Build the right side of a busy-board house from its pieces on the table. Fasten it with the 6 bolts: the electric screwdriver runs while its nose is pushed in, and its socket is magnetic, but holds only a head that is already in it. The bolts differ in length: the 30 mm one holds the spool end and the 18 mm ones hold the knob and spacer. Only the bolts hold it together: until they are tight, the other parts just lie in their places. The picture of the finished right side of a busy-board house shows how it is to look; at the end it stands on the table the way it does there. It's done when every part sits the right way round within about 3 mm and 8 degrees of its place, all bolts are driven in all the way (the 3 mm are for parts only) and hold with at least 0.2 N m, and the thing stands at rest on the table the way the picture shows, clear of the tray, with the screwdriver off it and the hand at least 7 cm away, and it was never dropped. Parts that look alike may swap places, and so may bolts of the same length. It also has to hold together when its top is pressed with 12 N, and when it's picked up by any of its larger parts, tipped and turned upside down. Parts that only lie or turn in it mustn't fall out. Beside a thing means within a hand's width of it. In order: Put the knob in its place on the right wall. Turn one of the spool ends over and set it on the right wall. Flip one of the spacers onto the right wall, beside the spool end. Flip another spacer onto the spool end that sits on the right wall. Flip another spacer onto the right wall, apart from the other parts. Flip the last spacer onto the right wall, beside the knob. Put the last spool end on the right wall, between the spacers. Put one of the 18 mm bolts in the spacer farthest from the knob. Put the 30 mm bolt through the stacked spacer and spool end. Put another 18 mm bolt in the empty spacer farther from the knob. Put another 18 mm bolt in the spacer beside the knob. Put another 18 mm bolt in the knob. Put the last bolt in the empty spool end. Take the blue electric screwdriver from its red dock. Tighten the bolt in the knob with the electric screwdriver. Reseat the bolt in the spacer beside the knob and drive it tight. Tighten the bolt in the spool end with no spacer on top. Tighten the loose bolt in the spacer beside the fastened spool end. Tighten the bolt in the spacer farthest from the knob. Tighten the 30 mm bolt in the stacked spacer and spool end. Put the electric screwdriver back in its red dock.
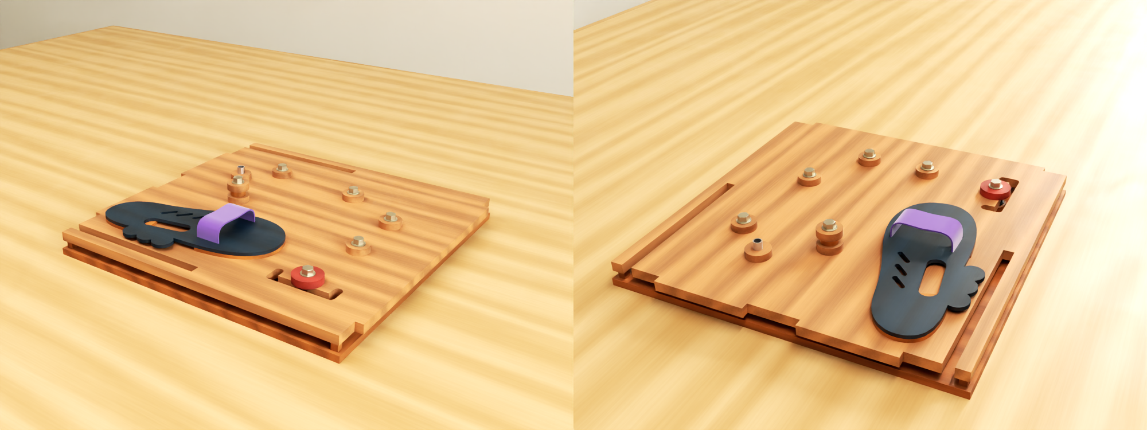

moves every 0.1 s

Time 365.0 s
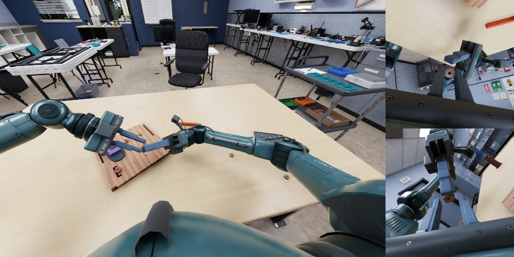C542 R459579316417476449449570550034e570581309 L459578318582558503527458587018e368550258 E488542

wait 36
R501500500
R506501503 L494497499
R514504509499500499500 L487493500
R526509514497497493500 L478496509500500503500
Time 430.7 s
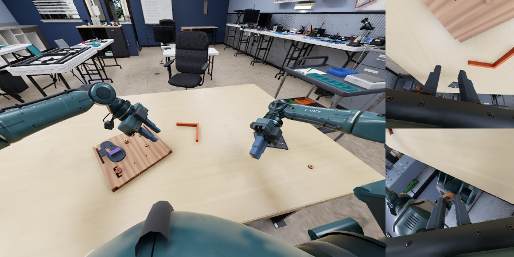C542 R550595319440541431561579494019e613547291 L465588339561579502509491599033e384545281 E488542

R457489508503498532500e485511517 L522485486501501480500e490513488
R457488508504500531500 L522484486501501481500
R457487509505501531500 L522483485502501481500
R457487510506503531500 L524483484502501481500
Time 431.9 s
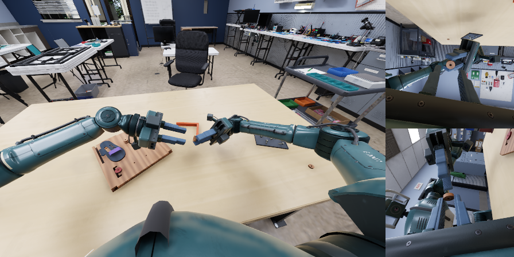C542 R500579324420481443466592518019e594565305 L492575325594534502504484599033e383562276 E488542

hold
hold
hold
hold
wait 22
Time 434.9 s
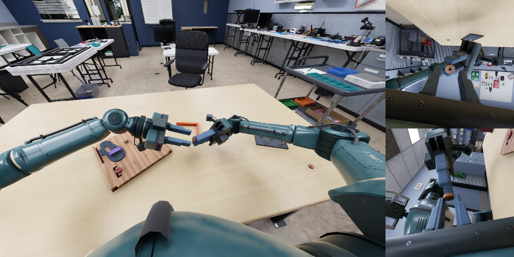C542 R500579323420482443466592517019e594565305 L496577325594535502504484599033e385562278 E488542

L511504501
L505502501
L502501500
L501500500501500500466
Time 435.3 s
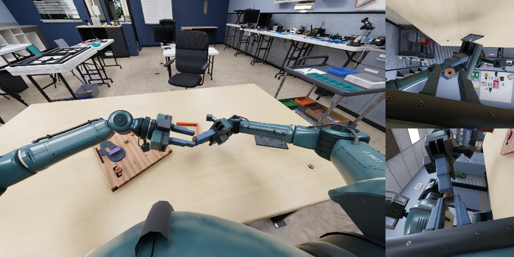C542 R500579323420482443466592518019e594565305 L499578325594535502504483599033e387563279 E488542

hold
L500500500500500500500
hold
hold
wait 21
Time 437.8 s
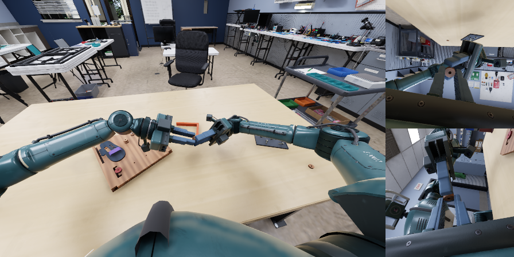C542 R500579323420482443466592517019e594565305 L499578325594535502504483598019e387563279 E488542

R500500500500500500515
hold
hold
hold
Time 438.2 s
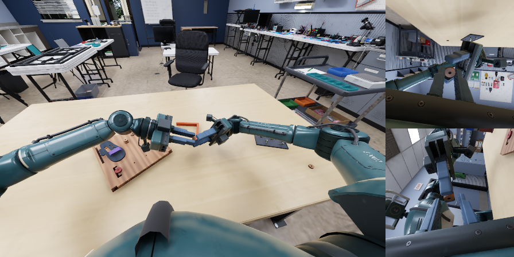C542 R500579323420482443466592517034e594565305 L499578325594535502504483598019e387563279 E488542

hold
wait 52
R505501504 L494498499
R513503510 L484496499e490495493
R526506515502500497500e507494499 L471500501499500504500
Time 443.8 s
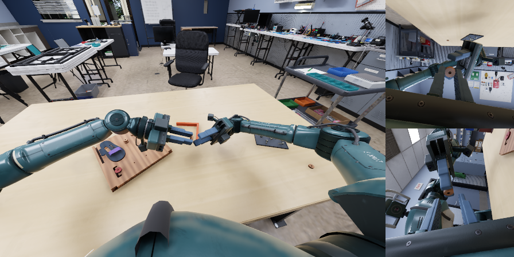C542 R502579325420482443466592517034e595565305 L496577325594535503504483598019e385561278 E488542

R539509516504500493500 L461507502499500510500
R547512512506500489500 L459513503499500514500
R549515506508500486500 L464517502498500517500
R548513502509500484500 L469517502498499519500
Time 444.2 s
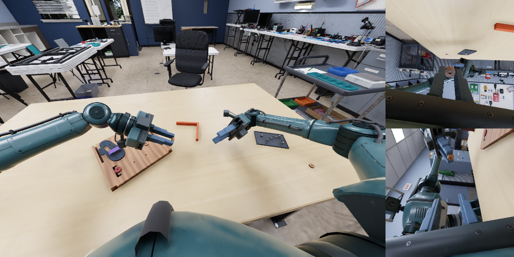C542 R521584330418499442481595525034e602559301 L479581326585552502506486599019e378554273 E488542

R546511499509499483500e522478485 L472516503498499519500
R543511497509499483500 L473516503498499519500e499480503
R541512498509500483500 L474516503498499519500
R539511498510501483500 L474515502499499519500
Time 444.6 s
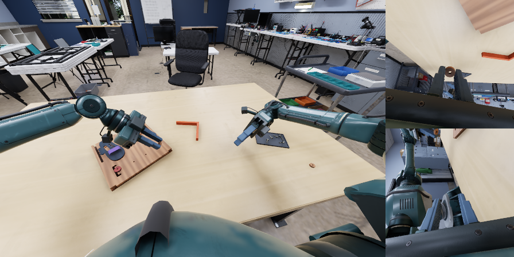C542 R541588329422527444505593537034e611550293 L467587328567574502508490599019e377545274 E488542

R538511498510501483500 L474515501499499519500
R537510498509501483500 L474515502498499519500
R538511498509501483500 L473515503498499520500
R537511499510501484500e512489482 L473515502499499519500
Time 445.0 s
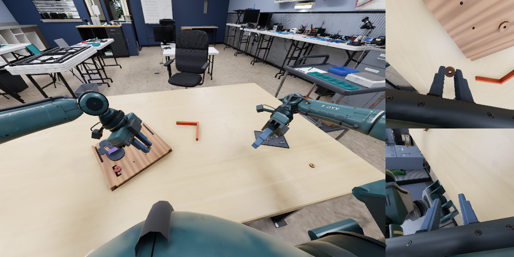C542 R557593327431554451529582549034e617545285 L456594329543590502509494599019e379540276 E488542

R536510499510501484500 L473515502499499519500
R537509499510501483500 L472516502499499519500
R539509500510502483500 L471519502499499519500
R539508501510502484500 L472522502499499517500
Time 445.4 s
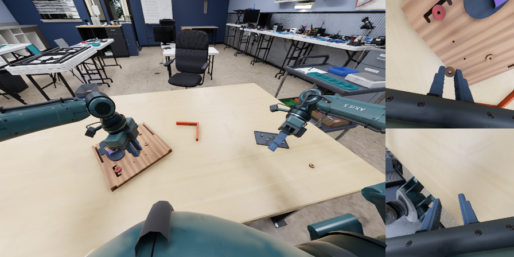C542 R574597327447576462549564559034e622542276 L443602330516599501509497600019e381537278 E488542

R539508501510502484500 L475526501499499515500
R540508500510502484500 L483524501500499510500e505502506
R542508499510502484500 L492518500500499505500
R545509498510502484500e507499476 L498511499
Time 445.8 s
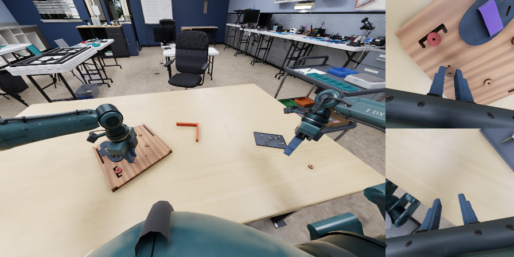C542 R592603326467591476564540565034e625541267 L436614331500600501508499600019e383540280 E488542

R546509499511503484500
R549508499511503484500
R552509498511503484500
R549512498510502486500
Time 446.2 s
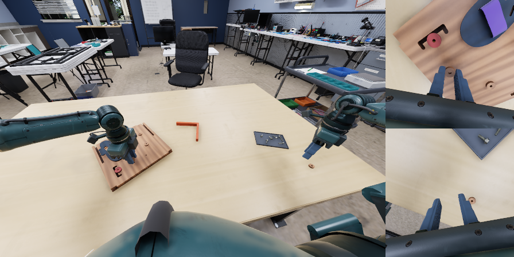C542 R610605325486599490573517566034e627540255 L436613331500600501508499600019e383540280 E488542

R543514498508502489500
R530515498505501493500
R515515499
R505511500
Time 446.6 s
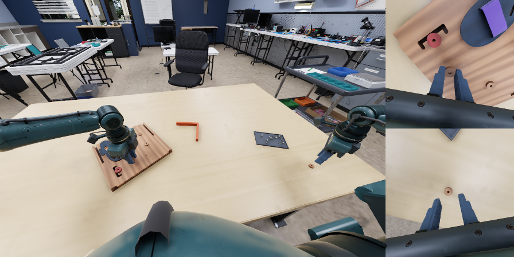C542 R626612324500600500575500566034e628539251 L436614331500600501508499600019e383540280 E488542

hold
hold
hold
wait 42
L500503500
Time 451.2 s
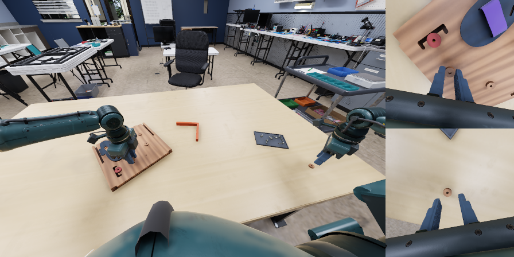C542 R626613324500600500575500566034e628540251 L436614331500600501508499600019e383540280 E488542

L500506500
L500508500
L500508500
L501506500
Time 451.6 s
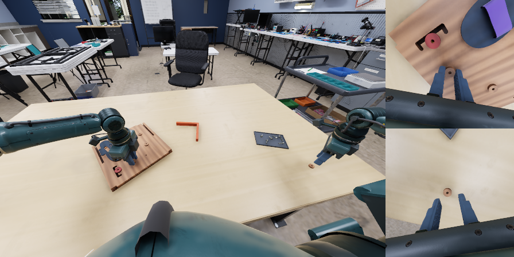C542 R626613324500600500575500566034e628540251 L436617331500600501508499600019e383542280 E488542

L501504500
hold
hold
hold
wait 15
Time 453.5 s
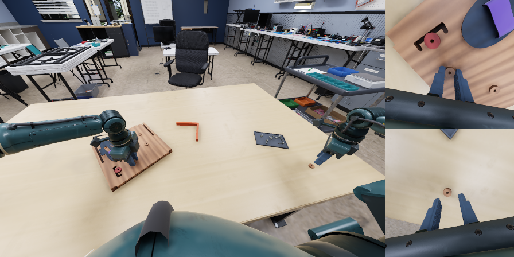C542 R626613324500600500575500566034e628540251 L436618331500600501508499600019e383542280 E488542

L500500500500500500515
L500500500500500500513
hold
hold
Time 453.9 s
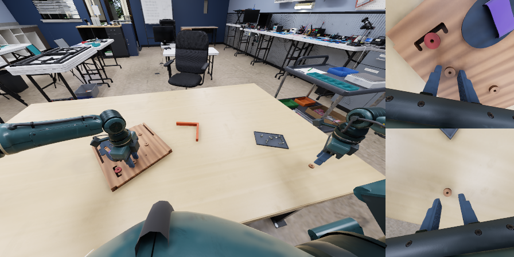C542 R626613324500600500575500566034e628540251 L436618331500600501508499600032e383542280 E488542

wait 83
R500501500
R499506500
R498511500
R497516500
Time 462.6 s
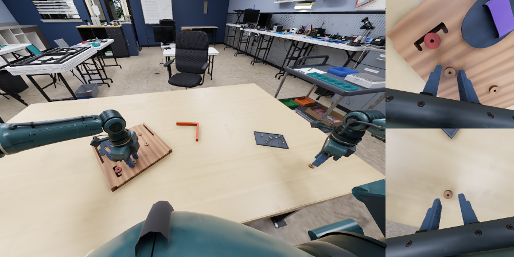C542 R626616324500600500575500566034e628540252 L436618331500600501508499600032e383542280 E488542

R497519500
R498516499
R499511499
R500506499
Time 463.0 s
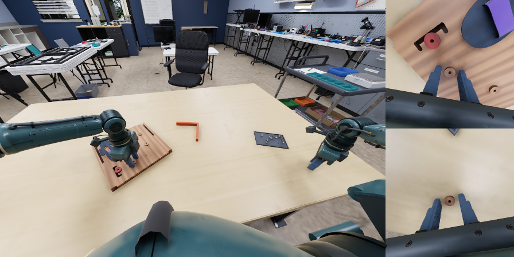C542 R625622324500600500575500566034e628540254 L436618331500600501508499600032e383542280 E488542

R500503500
hold
hold
R500500500500500500466
hold
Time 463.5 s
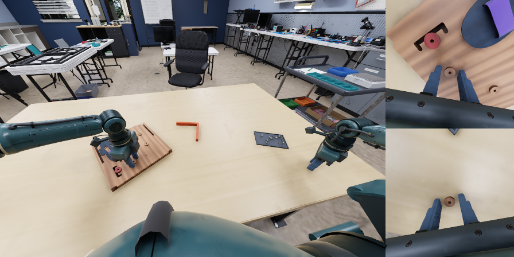C542 R625623324500600500575500566030e628540254 L436618331500600501508499600032e383542280 E488542

hold
hold
hold
hold
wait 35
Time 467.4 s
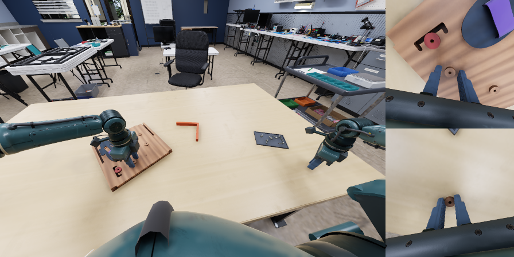C542 R625623324500600500575500566019e628540254 L436618331500600501508499600032e383542280 E488542

R500493500 L500493500e500493500
R500483500e501501493 L499483500
R494472500 L494471498500498500500e494485493
R483464501500499500500e501503491 L486463494500495500500
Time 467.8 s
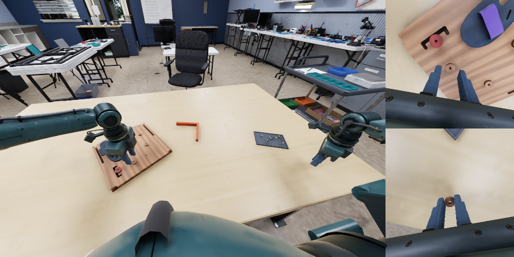C542 R623615324500600500575500566019e628540252 L434609330500600501505499600032e382540279 E488542

R468467502500498500500 L474460489500491500500e482480477
R456481502499497500500 L464469483499487500500
R448490503500496500500 L462476482500487500500
R445497502500496500500 L465485482499489500500
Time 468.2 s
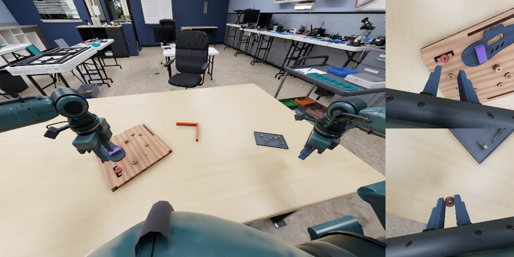C542 R607606325500600501573499569019e628540254 L421597324500600502490498599032e373533267 E488542

R444499502500496500500 L473490485499492500500
R444500504500496500500 L482494490
R445500504499496501500 L490497495500499500500
R444500502499495501500
